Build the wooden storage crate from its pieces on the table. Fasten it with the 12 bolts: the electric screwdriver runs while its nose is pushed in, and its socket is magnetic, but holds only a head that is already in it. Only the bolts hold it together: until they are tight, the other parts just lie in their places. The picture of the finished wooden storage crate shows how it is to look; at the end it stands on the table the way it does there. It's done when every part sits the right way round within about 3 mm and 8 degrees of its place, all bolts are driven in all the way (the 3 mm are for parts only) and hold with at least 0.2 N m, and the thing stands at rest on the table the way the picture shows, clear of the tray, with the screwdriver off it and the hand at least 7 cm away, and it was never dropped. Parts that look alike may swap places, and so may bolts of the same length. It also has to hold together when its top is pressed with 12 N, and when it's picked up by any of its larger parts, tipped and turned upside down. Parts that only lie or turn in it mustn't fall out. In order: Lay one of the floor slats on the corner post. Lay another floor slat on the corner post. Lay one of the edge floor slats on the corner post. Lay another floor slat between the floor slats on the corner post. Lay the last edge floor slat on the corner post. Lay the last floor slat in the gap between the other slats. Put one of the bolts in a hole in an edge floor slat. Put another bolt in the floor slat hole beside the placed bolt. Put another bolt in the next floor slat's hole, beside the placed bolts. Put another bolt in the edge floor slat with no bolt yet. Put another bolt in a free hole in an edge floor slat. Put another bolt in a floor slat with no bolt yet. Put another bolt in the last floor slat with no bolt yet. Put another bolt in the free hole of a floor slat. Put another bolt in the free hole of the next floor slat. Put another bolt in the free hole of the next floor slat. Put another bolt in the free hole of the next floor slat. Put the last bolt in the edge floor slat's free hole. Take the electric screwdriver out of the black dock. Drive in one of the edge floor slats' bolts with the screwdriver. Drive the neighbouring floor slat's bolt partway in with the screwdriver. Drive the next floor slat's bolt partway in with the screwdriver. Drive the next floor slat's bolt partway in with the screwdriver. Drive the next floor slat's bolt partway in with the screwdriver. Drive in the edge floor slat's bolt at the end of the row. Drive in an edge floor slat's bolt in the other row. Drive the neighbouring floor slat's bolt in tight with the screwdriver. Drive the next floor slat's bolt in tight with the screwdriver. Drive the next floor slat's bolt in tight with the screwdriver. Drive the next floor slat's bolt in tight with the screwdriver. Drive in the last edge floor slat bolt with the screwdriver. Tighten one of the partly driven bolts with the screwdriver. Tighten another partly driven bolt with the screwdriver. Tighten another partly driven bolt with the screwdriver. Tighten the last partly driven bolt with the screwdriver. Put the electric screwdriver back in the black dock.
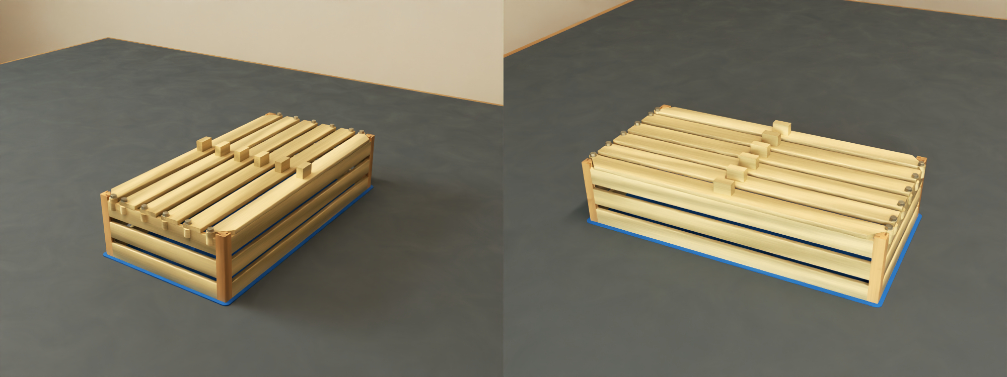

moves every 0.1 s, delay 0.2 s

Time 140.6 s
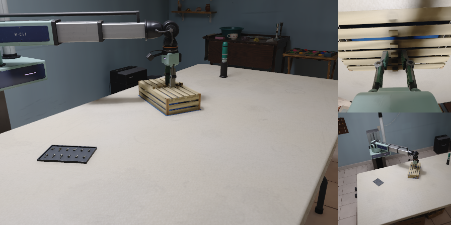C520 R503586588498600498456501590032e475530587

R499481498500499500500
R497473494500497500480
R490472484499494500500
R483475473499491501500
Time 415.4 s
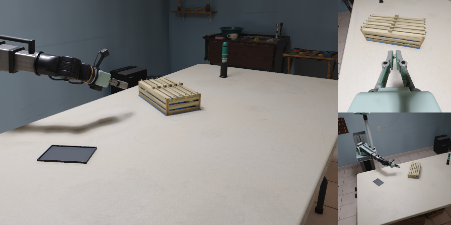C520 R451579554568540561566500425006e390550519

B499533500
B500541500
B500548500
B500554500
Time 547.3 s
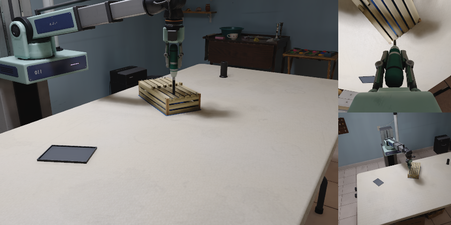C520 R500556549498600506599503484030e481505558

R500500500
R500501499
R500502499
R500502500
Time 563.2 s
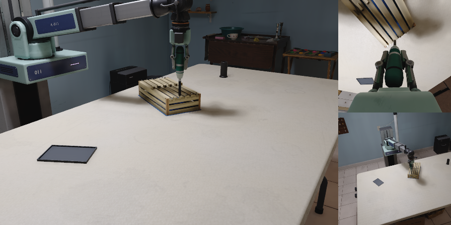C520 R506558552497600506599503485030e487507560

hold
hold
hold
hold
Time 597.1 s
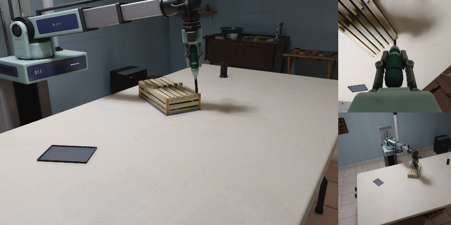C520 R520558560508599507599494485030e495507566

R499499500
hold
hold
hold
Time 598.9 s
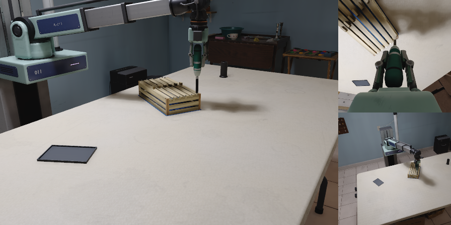C520 R523558561498600504599503484030e504507568

hold
hold
R500504500
hold
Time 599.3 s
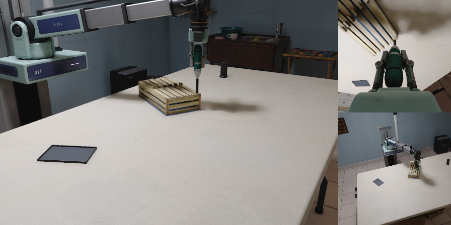C520 R523559561498600504599503484030e504507568

hold
hold
hold
hold
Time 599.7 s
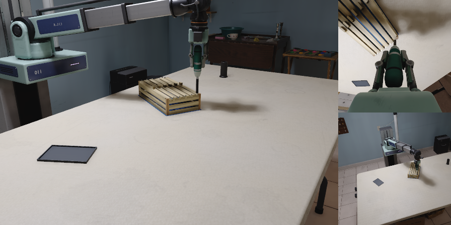C520 R523559561498600504599503484030e504507568

hold
R500504500
hold
hold
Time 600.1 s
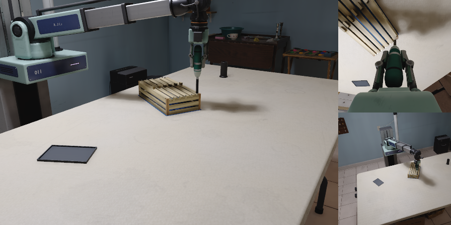C520 R523559561498600504599503485030e504507568

hold
hold
hold
R500504500
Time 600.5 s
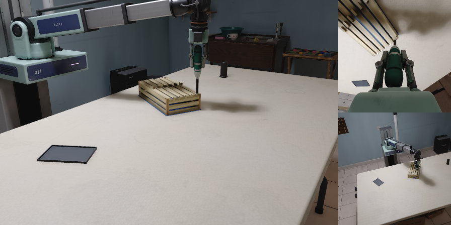C520 R523559561497600504599503485030e504507568

hold
hold
R500504500
hold
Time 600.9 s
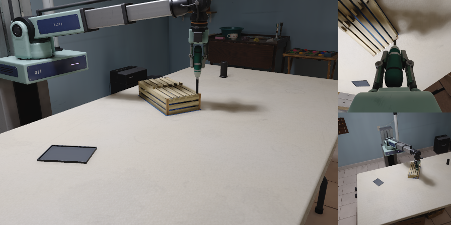C520 R523559561497600504599503485030e504507568

hold
hold
hold
R500504499
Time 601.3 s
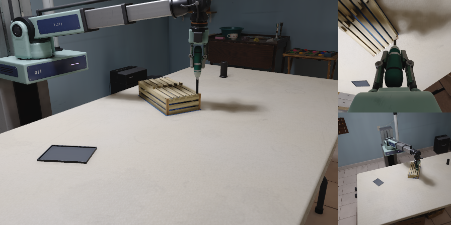C520 R523559561497600504599503485030e504507568

hold
hold
R500503500
hold
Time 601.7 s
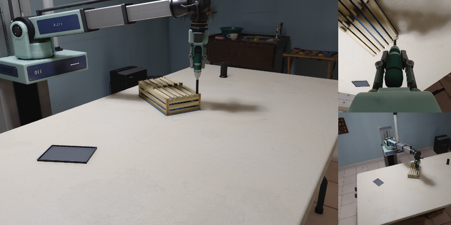C520 R523559560497600505599503485030e504508567

hold
hold
hold
hold
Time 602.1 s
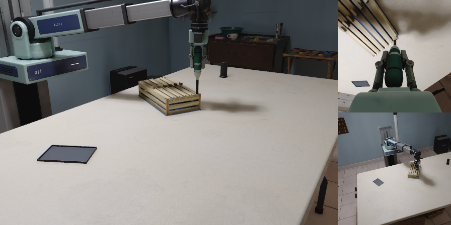C520 R523559560497600505599503485030e504508567

R500503500
hold
hold
hold
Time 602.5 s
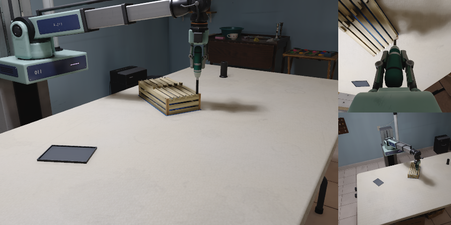C520 R523559561497600504599503486030e504508568

hold
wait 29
R500503501500500500500
R496502505496500496500
R490501512490500491500
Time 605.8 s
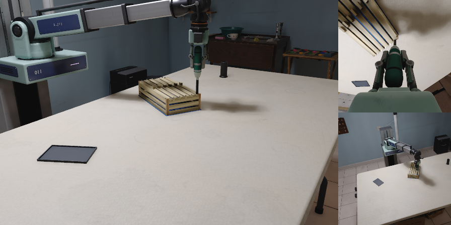C520 R523559561497600505599503485030e504508568

R485501517485500486500
R482502519482500484500
R483505518482500484500
R484506518483500484500
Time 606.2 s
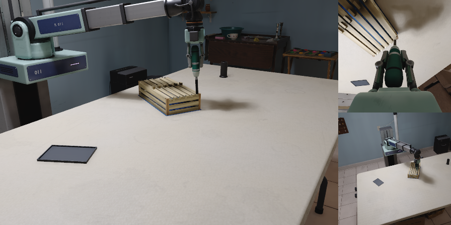C520 R520560565508599491598491485030e492509580

R488504513487500488500
R493501508
R499494500500500500500
R503489496505500504500
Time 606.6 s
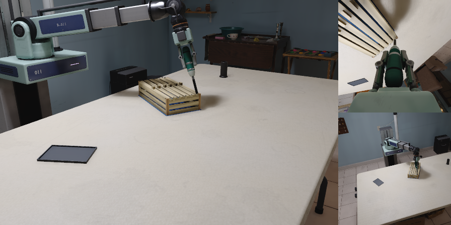C520 R515562570524593473595472488030e479513593

R502483497506500505500
R497478503506500505500
R486476514505500504500
R477478525505500504500
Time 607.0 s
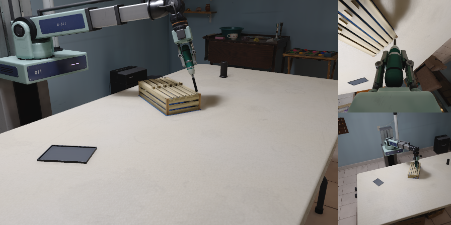C520 R515558570521595477596476487030e482508589

R468483534505501505500
R462489540506501505500
R459493544507501506500
R457497546507500506500
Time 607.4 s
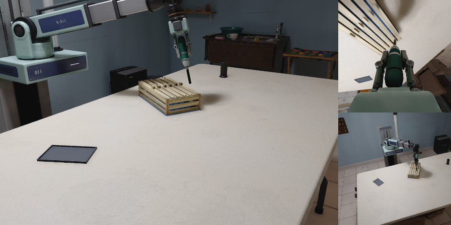C520 R507551578516597483597482485030e476502596

R457500546507500506500
R456503545507500506500
R457504543507500506500
R458505541507500506500
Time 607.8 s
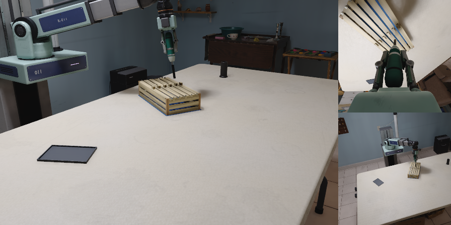C520 R493550594509599491598489484030e465501605

R462505538506500505500
R466505535505499505500
R472506530505499504500
R475506526504499504500
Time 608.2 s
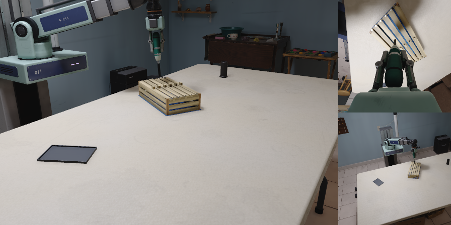C520 R479551608503600498599497483030e455503613

R480506520504500503500
R484505516503500503500
R489506511
R493507507
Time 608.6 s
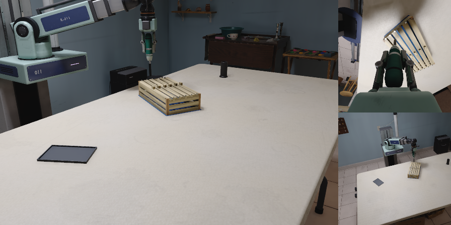C520 R471554617499600503599502484030e450505618

R496506503501500501500
R498505501
R500503500
R500502500
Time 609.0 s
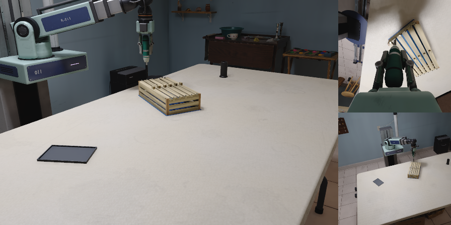C520 R469556619497600504599504484030e448507619

R500502500
hold
R500501501
hold
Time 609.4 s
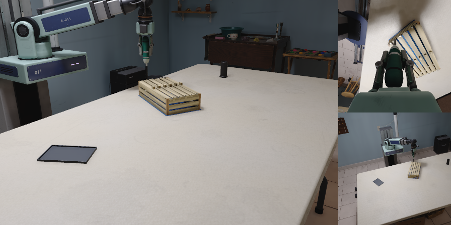C520 R469557619497600505599504484030e448507619

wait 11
R500499499
hold
hold
R500499499
hold
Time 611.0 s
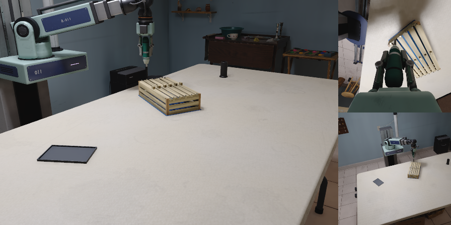C520 R469557619497600505599504484030e449508619

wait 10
R500500500
R500502500
R500504500
R500505500
R500506500
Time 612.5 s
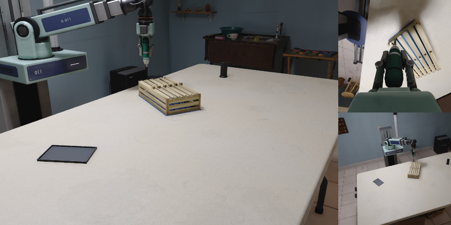C520 R469558619497600505599504484030e449508618

R500506500
R500506499
R500506500
hold
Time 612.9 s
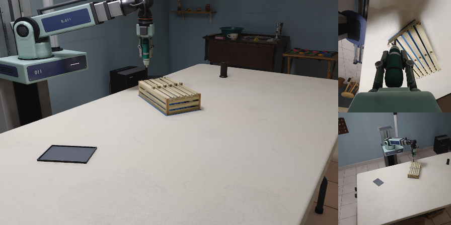C520 R469559619497600505599504484030e449509618

hold
hold
hold
hold
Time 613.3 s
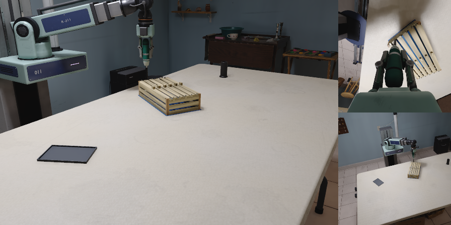C520 R469560619497600505599504484030e449509618

hold
hold
hold
hold
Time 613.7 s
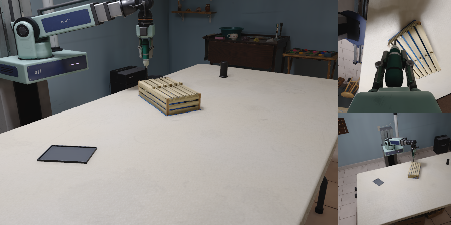C520 R469560619497600505599504484030e449509618

hold
hold
hold
hold
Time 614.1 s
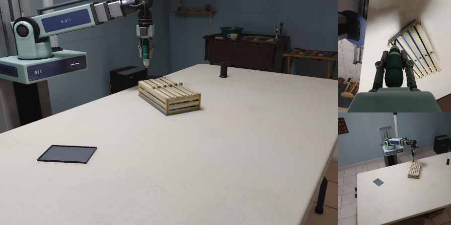C520 R469560619497600505599504485030e449509619

hold
hold
hold
hold
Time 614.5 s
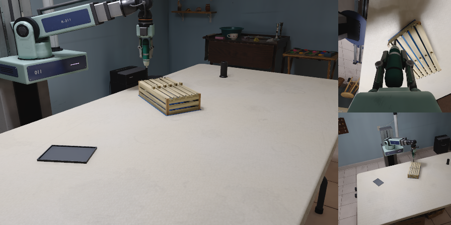C520 R469560619497600505599504484030e449509619

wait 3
R502502505495500501500
R504500513488500504500
R507500520482500506500
R508502523478500508500
R509504524478500508500
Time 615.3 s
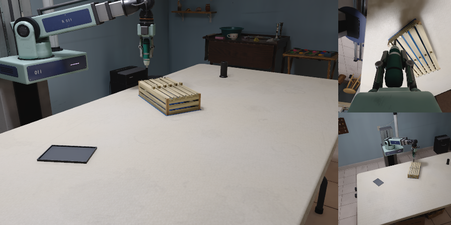C520 R470559622493600493599506484030e452509627

R509506524478500508500
R507505519482500506500
R504502512
R501496503499500500500
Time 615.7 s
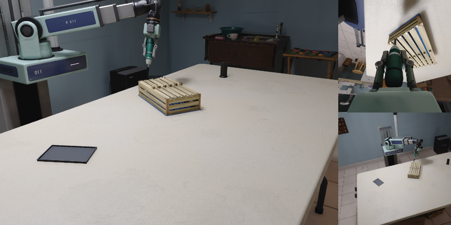C520 R473560631484593467598511482030e460513645

R498490496506500497500
R497487492509500497500
R498488491510500496500
R501490491511500496500
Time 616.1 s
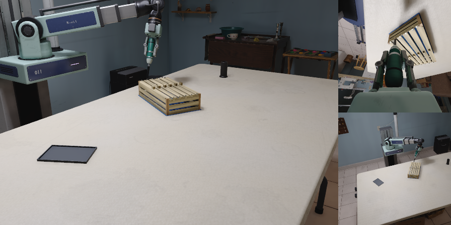C520 R473558630485594470598510482030e459511644

R503492490512500496500
R503494490513500496500
R504495490513500495500
R503497490513500495500
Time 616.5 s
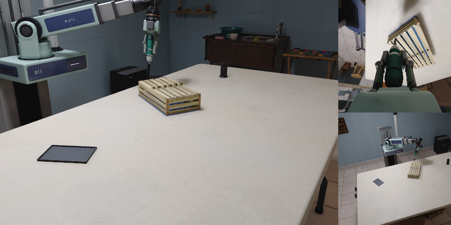C520 R473555627489598483598508483030e457507635

R503498491511500496500
R503499492510500496500
R503499494508500497500
R501500495507500498500
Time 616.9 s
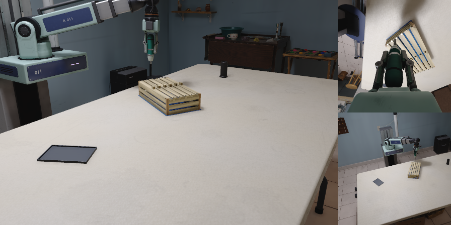C520 R474555623495600497599505484030e455506626

R501501496505500498500
R500503497503500499500
R500503499
R500503500
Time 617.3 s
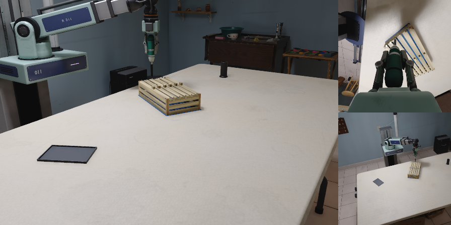C520 R475556622497600504599503484030e454506621

R500503500
hold
R500501500
hold
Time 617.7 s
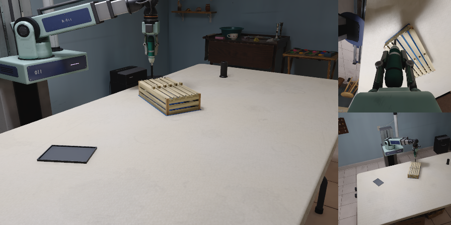C520 R475557622497600504599503484030e454507621

R500500500
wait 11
R499502499
R498504499
R499505499
R500505500
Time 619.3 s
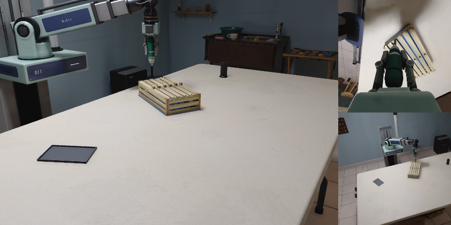C520 R475558622497600504599503484030e454508621

R500507500
R500507500
hold
R500505500
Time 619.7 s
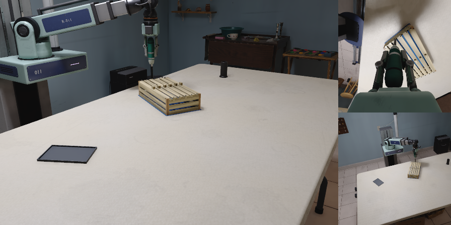C520 R475559621497600504599503484030e454509621

hold
hold
hold
hold
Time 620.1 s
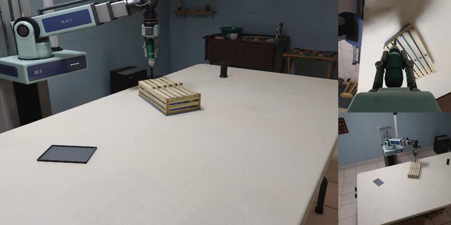C520 R475560621497600504599503484030e454509621

hold
hold
hold
hold
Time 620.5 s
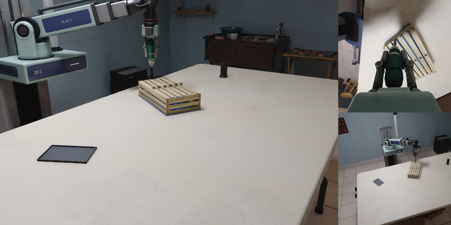C520 R475560621497600504599503484030e454509621

hold
hold
hold
hold
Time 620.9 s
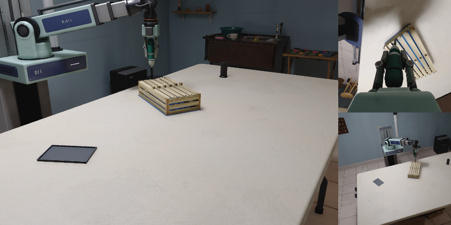C520 R475560622497600504599503485030e454509621

hold
hold
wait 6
R500502502498500501500
R503501509491500503500
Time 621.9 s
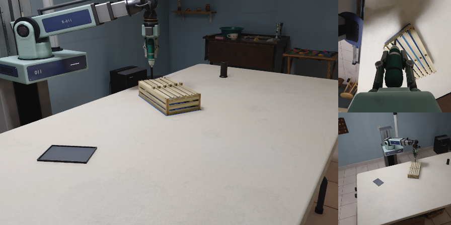C520 R475560622497600504599503484030e454509621

R506500517484500506500
R508501522479500508500
R508504524478500508500
R507506524478500508500
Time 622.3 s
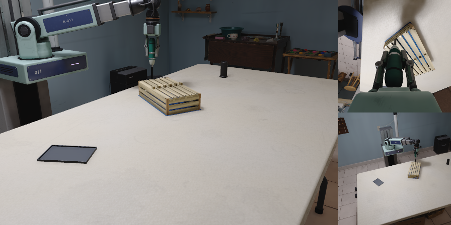C520 R476559626492599489598506484030e459509632

R506506522480500507500
R504503515486500505500
R502499506495500502500
R499493498503500499500
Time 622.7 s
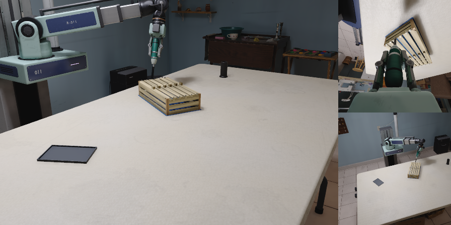C520 R479560634484592465598510482030e466514649

R498488493509501497500
R499487491511500496500
R501488490513500496500
R503490489514500496500
